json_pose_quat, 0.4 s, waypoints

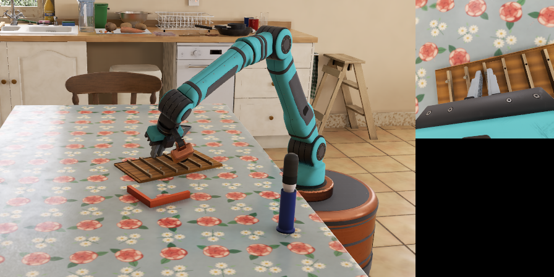R 902 16 795, -8 -54 -84, -99 14 1, 12. Base. Camera 1953 1412 1395, -65 -70 -30, -74 67 3
{"arm": {"position": [0.902, 0.016, 0.795], "rotation": [0.216, 0.629, -0.724, 0.183], "gripper": 0.012}, "base": [0.000, 0.000, 0.000]}

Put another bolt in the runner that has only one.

{"arm": {"position": [0.868, -0.019, 0.825], "rotation": [0.143, 0.681, -0.706, 0.130]}}
